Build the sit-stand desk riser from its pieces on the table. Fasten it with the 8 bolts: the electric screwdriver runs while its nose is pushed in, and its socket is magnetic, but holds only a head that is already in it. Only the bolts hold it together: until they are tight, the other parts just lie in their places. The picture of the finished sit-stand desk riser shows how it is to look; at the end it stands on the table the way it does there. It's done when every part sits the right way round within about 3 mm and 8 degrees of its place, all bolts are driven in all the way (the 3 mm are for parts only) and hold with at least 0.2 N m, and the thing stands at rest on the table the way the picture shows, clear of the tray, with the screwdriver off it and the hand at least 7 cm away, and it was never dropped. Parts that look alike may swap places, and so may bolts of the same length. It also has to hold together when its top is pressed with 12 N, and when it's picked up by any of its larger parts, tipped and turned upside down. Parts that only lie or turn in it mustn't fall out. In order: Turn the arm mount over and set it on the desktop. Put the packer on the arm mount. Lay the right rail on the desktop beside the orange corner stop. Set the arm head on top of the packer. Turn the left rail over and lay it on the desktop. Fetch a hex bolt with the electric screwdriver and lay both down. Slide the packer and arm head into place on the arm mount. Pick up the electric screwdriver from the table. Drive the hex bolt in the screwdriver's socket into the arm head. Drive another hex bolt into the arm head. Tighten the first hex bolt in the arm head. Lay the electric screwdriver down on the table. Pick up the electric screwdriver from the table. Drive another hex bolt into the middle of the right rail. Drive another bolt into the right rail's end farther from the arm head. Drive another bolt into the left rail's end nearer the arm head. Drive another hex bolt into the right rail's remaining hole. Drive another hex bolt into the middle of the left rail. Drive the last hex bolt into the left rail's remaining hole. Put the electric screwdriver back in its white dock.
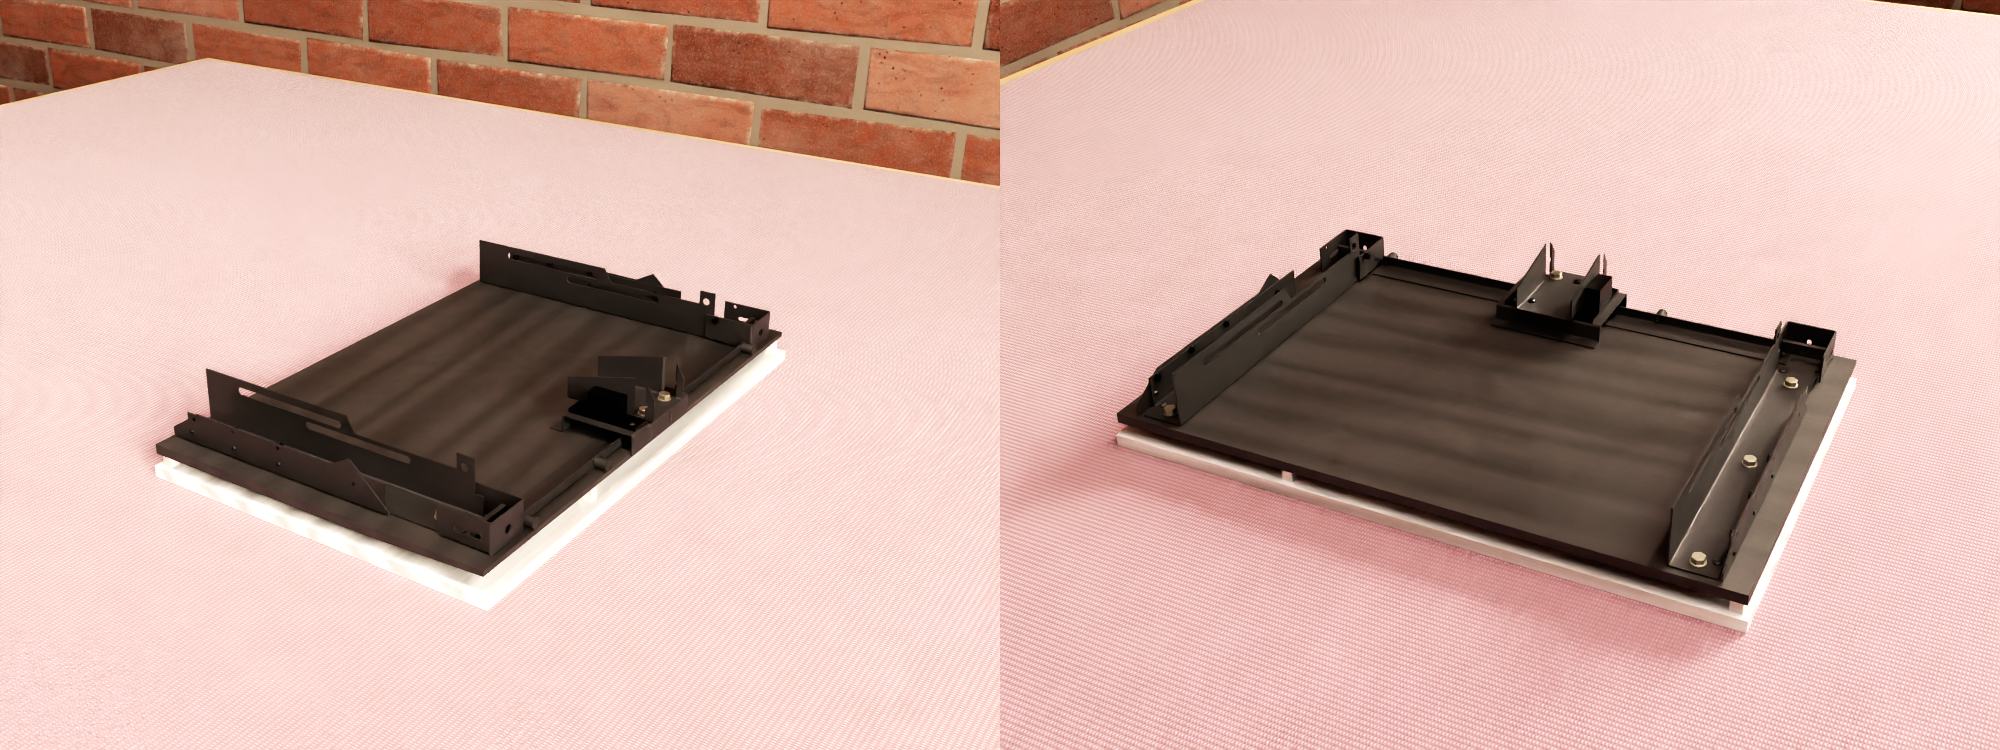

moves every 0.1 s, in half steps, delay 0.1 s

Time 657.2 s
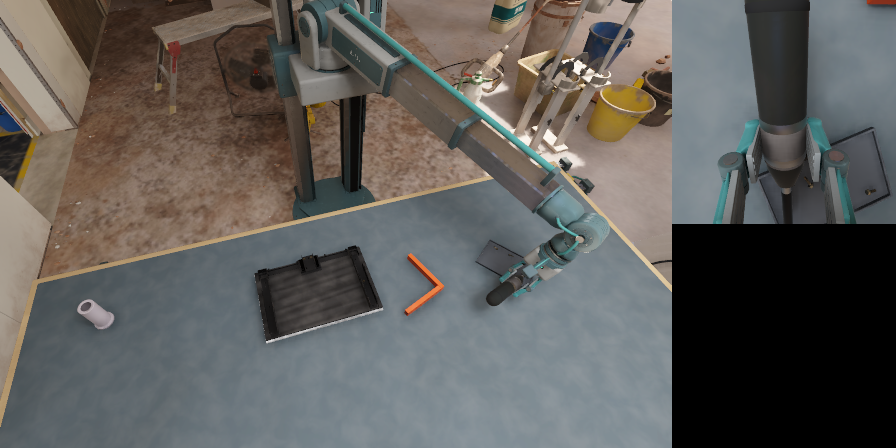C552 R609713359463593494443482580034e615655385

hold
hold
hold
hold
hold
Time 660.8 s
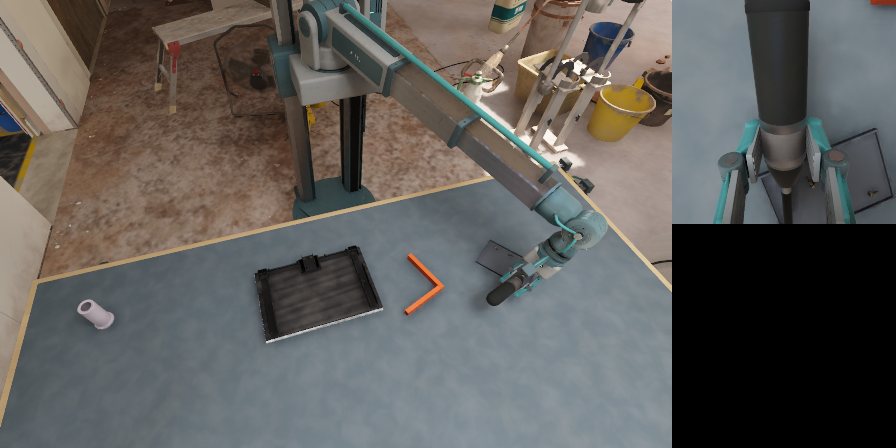C552 R609713359464593493442484580034e615655386

R446432487494504515500
R415432486488508528500
R387442486481510539500
R373450488478512545500
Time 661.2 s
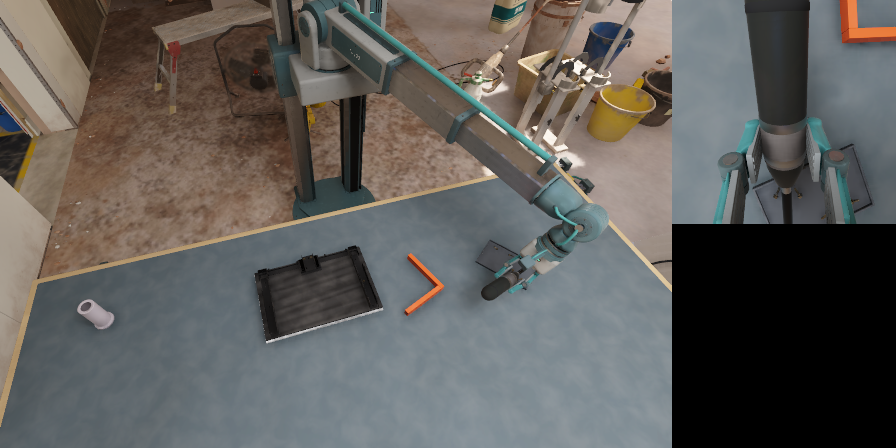C552 R600703357456589491446482582034e612649385

R367458490476512548500
R367460488475512550500
R367458488475510550500
R367456484473510550500
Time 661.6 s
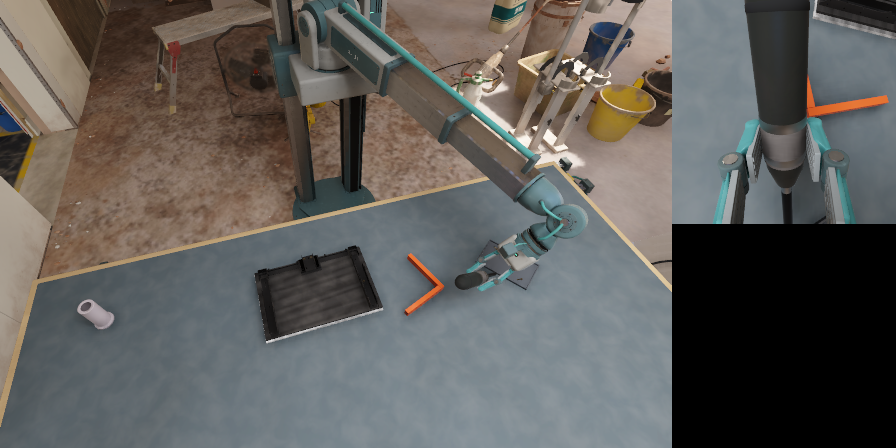C552 R579696355434574484456480587034e604649388

R367456486472508548500
R365458487470508549500
R365456489470506549500
R363454489470506549500
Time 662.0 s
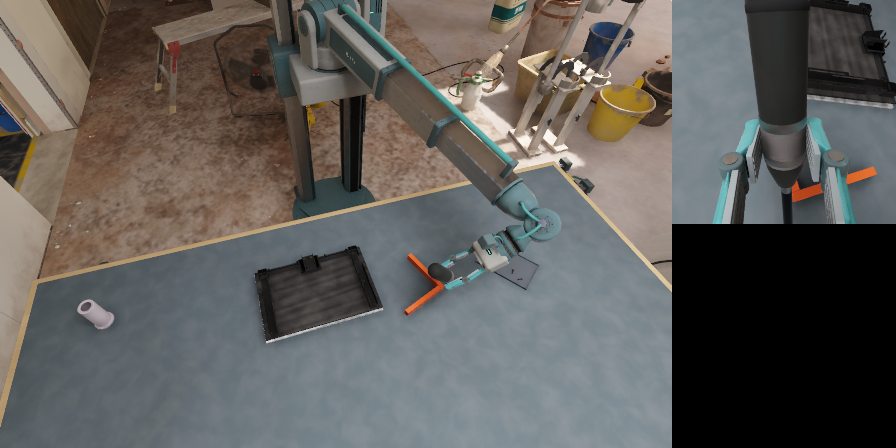C552 R558688353417551478465483592034e594654389

R363454489470504549500
R361456489469504549500
R363456489469502549500
R371464490470502545500
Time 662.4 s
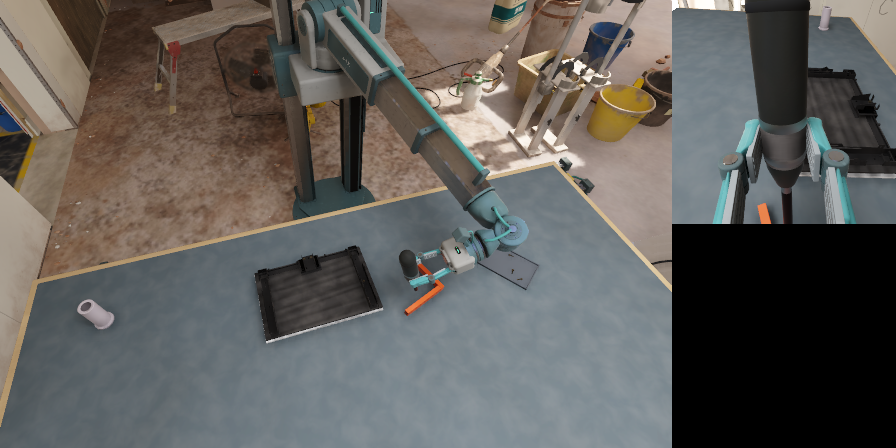C552 R537681352407524474471490595034e581661390

R396484492477500538500
R426506494484500527500
R459524498490500516500
R484528498
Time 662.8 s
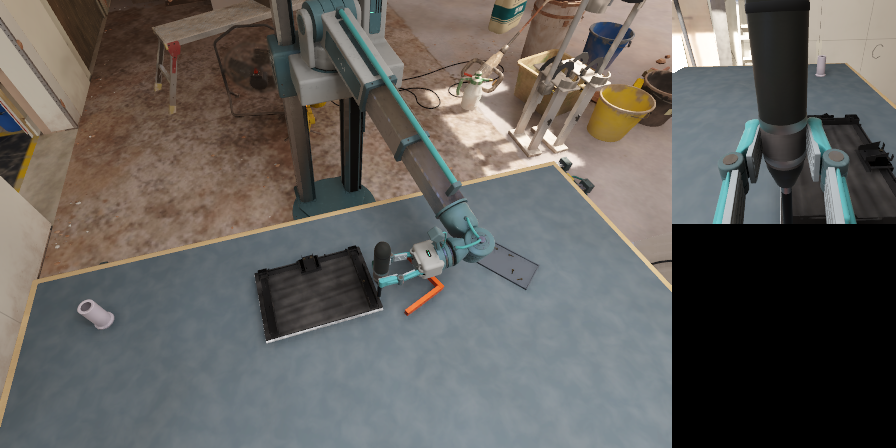C552 R521678351404503473473497596034e567670391

hold
R500510500
hold
hold
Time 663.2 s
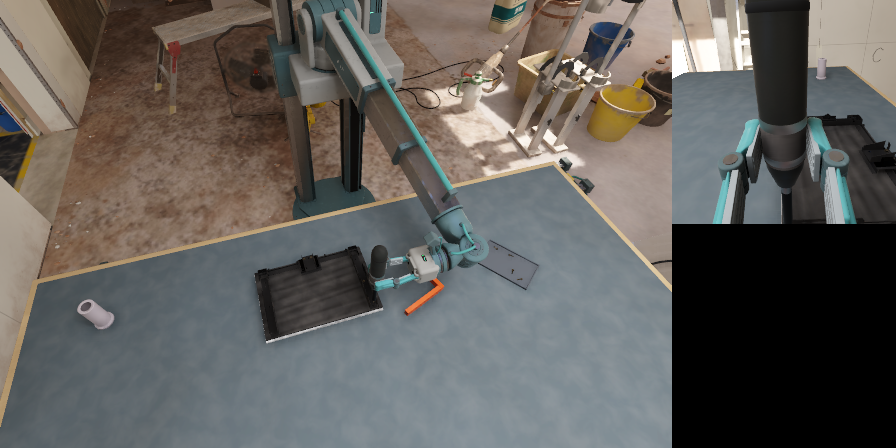C552 R520681351404500473473498596034e565675390

hold
hold
hold
hold
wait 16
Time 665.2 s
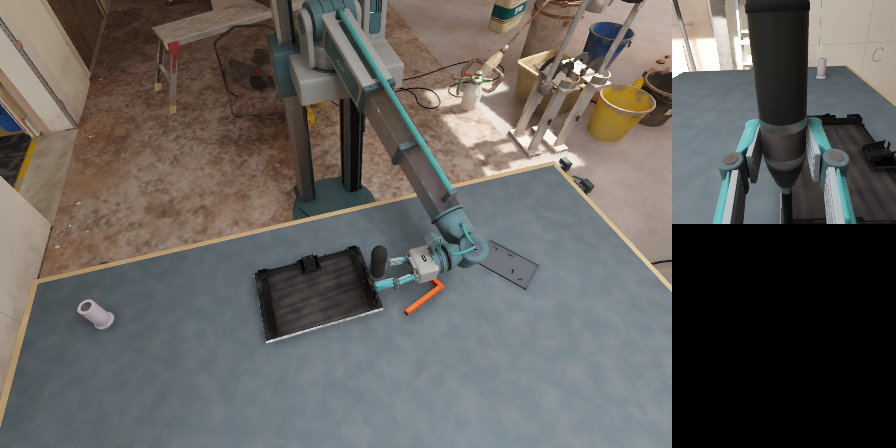C552 R520681351404501473473498596034e565675390

hold
hold
hold
hold
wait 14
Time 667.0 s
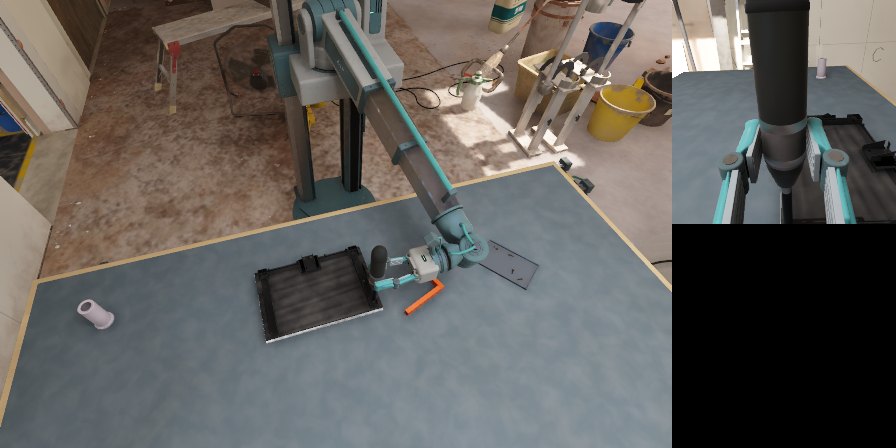C552 R520681351404501473473498596034e565675390

hold
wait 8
R500504500
R500508500
R500520500
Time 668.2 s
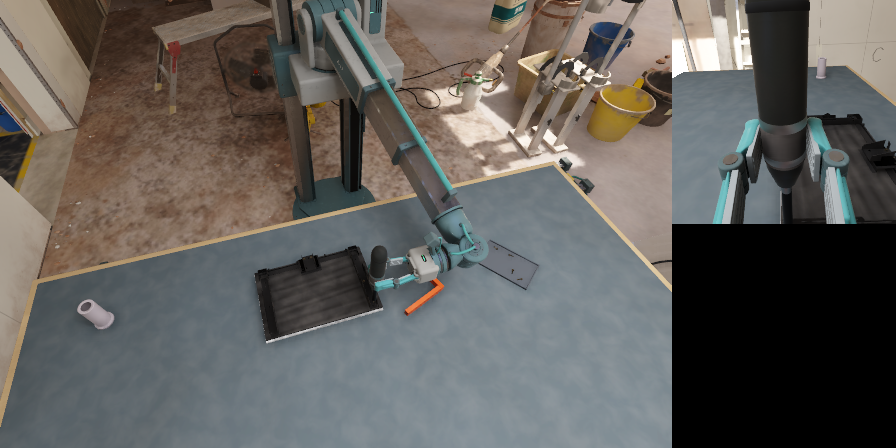C552 R520682351404501473473498596034e565675390

R500526498
R498526498
R498520498
R498512500
